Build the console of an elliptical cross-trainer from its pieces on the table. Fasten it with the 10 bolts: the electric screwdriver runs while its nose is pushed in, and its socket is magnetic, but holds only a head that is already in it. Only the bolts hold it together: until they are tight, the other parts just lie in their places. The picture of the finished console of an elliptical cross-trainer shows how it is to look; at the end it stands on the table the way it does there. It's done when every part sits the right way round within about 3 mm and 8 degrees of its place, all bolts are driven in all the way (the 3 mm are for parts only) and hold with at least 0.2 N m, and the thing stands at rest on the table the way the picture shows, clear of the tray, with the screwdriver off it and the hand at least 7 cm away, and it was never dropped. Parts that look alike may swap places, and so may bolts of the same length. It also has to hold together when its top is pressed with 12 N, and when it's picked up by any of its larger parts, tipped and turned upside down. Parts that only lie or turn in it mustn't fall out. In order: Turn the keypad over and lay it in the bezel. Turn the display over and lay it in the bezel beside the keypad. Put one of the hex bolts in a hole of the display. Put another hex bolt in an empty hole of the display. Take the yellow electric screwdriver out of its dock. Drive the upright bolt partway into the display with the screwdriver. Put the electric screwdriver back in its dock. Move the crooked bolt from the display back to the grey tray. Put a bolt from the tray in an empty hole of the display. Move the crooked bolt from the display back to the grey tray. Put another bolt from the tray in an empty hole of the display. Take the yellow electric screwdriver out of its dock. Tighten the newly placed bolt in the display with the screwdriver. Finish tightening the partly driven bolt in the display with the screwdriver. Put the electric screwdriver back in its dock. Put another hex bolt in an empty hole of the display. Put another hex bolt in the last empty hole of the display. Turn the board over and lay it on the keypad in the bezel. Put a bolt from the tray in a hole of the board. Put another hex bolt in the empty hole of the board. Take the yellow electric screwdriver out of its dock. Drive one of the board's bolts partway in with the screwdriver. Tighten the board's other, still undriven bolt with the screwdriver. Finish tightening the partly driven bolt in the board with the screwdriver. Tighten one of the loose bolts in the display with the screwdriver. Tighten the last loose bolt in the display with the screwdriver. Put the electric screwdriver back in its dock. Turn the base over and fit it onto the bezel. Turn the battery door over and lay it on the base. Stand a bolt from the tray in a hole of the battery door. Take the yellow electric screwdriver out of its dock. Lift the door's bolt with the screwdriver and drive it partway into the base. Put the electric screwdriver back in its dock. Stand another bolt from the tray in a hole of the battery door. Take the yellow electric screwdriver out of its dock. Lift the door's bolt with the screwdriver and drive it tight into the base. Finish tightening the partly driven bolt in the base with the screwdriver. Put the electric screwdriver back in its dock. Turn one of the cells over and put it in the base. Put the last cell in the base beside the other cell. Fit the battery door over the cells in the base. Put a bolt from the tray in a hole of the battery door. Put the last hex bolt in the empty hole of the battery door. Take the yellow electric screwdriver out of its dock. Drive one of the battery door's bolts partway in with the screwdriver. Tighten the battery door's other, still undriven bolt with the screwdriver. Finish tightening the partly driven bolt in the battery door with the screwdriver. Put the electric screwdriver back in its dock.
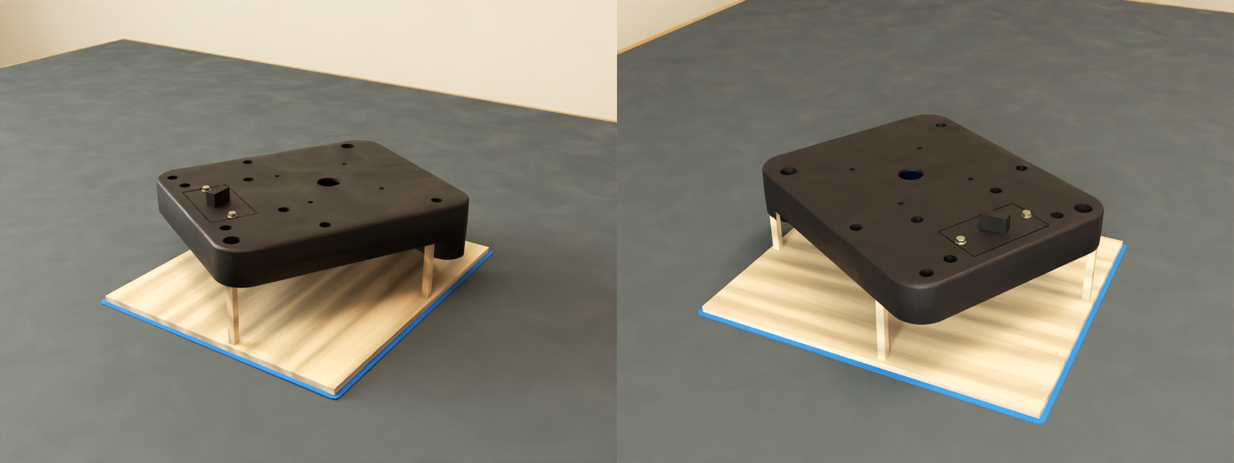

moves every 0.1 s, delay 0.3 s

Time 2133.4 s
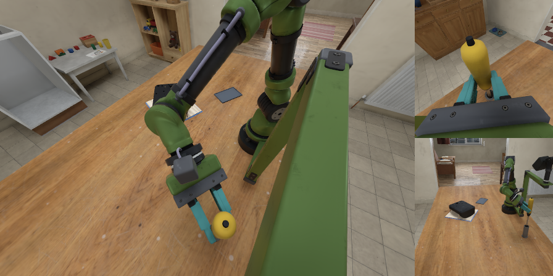C554 R504574251544554428415500448033e532504334

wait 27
R500503500
R500509500e495502495
R500518500
R500527500
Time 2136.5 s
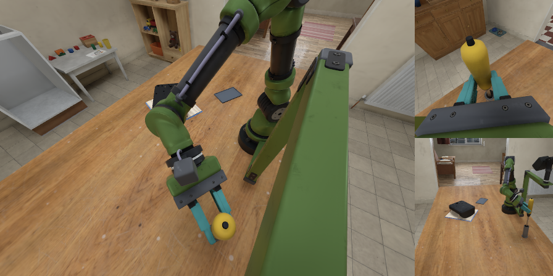C554 R504575251544554428414500448033e531504334

R500532500
R501532500
R500528500
R500521500
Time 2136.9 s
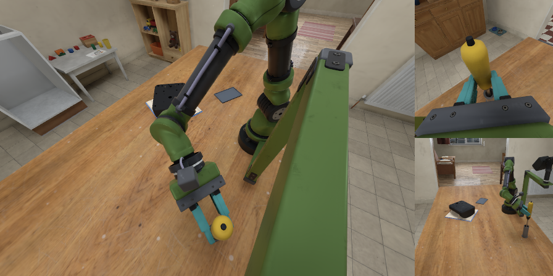C554 R504583251544554428415500448033e527505332

R500514501
R499509501
R499506500
R499504500
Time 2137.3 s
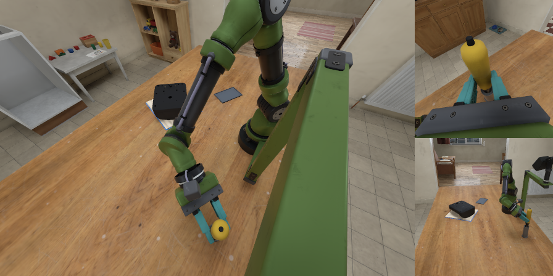C554 R504595251544554428415500448033e519509330

R500503500500499500529
R500501500
hold
hold
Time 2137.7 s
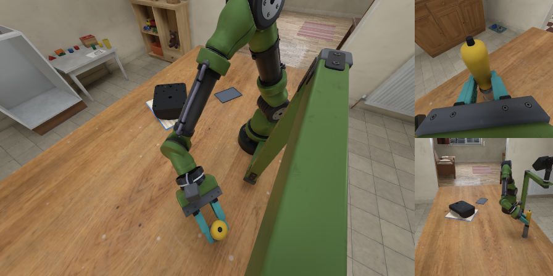C554 R504598251544554428414500448033e517511329

hold
hold
hold
hold
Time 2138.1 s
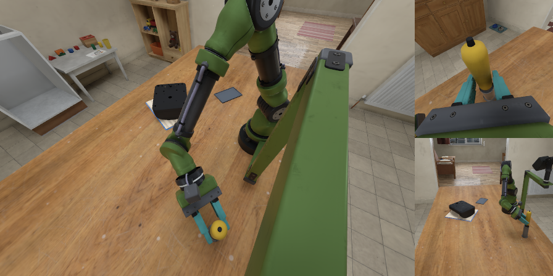C554 R504599251544554428415500447046e517511329

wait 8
R499499501500500500505
R496495507
R491490513500501500512
R489486519
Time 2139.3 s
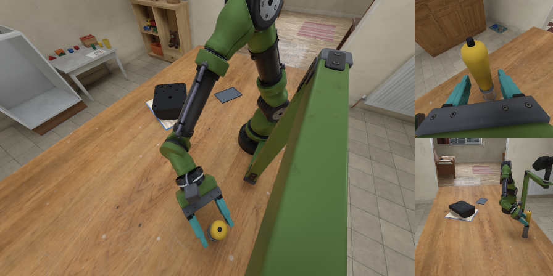C554 R504599251544554428415500447062e517511329

R489484521500500500516
R490486517
R493490512
R495493508
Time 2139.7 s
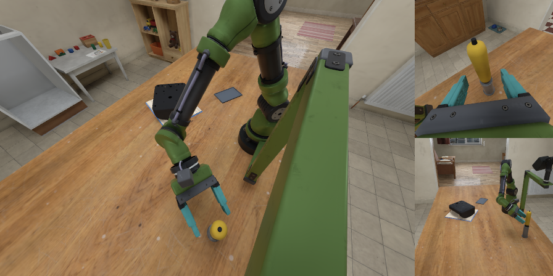C554 R500594258543554428414500448078e519509332

R496496505
R497498504
R498499503500500499505
hold
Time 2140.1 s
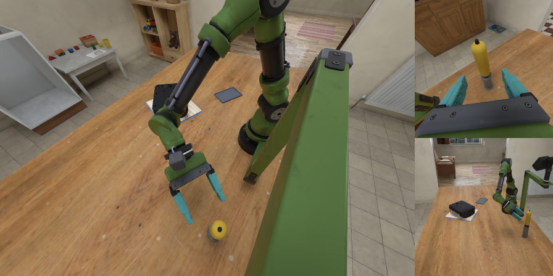C554 R497590263544554428415500448078e522508335

hold
R500500500500500500497
hold
hold
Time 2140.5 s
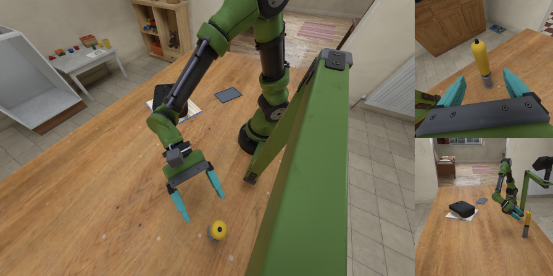C554 R497589264544553428415500448083e522508335

hold
hold
hold
hold
hold
